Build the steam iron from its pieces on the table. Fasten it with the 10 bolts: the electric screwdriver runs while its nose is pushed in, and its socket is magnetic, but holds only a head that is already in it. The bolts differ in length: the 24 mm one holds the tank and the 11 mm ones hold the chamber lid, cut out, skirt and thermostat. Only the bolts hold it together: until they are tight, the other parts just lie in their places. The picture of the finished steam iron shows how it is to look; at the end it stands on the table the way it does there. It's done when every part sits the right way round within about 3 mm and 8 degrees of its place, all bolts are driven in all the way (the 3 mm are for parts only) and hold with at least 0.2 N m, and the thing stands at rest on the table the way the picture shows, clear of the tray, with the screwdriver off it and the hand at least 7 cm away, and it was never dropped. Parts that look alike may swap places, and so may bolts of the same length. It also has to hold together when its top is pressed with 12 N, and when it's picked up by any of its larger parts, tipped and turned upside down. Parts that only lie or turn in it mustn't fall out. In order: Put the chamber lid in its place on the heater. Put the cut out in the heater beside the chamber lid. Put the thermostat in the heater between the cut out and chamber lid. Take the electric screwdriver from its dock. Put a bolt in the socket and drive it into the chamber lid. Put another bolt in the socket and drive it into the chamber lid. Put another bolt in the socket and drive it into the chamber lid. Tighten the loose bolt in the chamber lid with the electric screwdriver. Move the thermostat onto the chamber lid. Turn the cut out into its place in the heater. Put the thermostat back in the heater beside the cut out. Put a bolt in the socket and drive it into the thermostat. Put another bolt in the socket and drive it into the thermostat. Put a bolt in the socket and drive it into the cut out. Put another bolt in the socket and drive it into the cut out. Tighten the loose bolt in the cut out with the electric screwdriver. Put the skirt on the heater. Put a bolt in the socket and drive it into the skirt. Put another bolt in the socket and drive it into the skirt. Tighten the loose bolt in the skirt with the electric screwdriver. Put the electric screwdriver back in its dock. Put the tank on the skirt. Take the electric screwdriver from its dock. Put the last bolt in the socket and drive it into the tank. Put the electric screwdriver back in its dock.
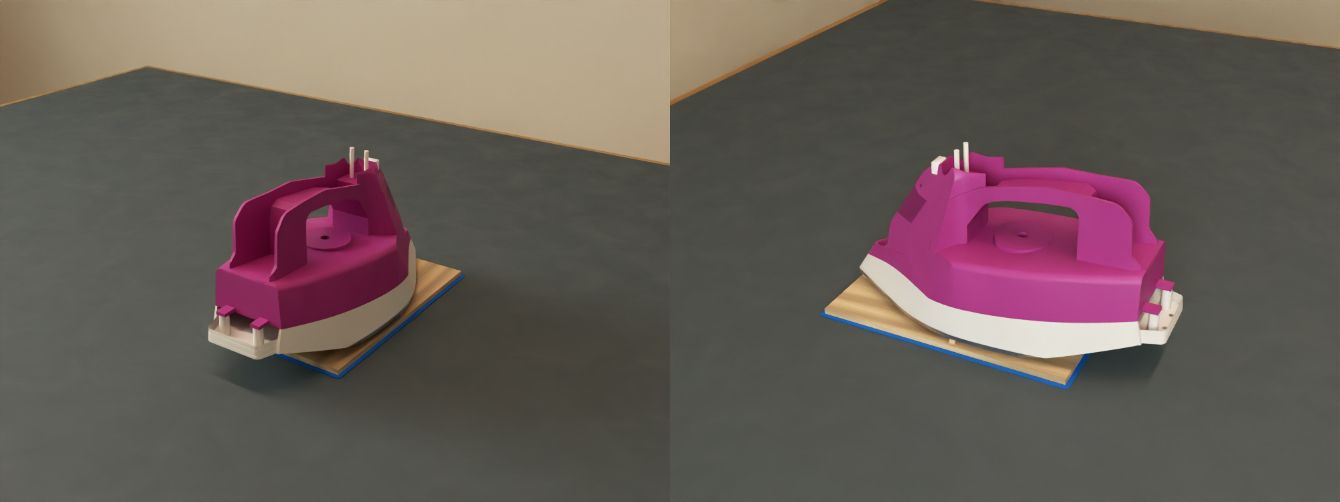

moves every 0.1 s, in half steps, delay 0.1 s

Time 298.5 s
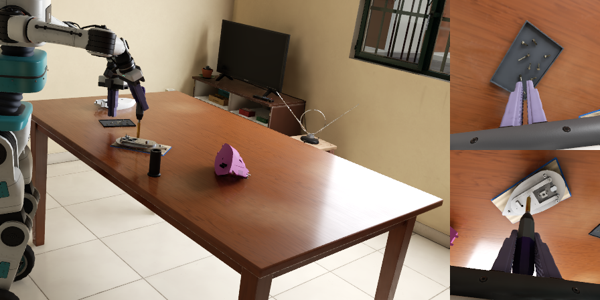C519 R438639763536589528439499579029e412566671 L394672827501600490593496464008e332591874

hold
hold
hold
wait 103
L500506500
R500502502 L498516498500504500500
